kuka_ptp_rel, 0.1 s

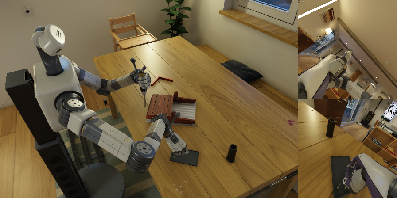R joints 64 54 -91 105 34 -91 140, 536 -343 35, 21 5 -98, 24 -97 0, 0, tips 18 41 105, 19 54 107, 7 45 63, -10 43 56, -22 42 51. L joints 37 10 -41 104 126 -42 16, 394 -131 414, -72 -65 24, -69 64 -33, 0, tips 69 -93 80, 22 -49 86, 5 -43 81, -11 -41 78, -29 -44 74. Torso joints 682. Base. Camera 132 -1002 1037, 27 73 -63, 92 -40 -7

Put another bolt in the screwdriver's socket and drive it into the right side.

R: SET_index({index_x 0.4, index_y -1.2, index_z -0.5})
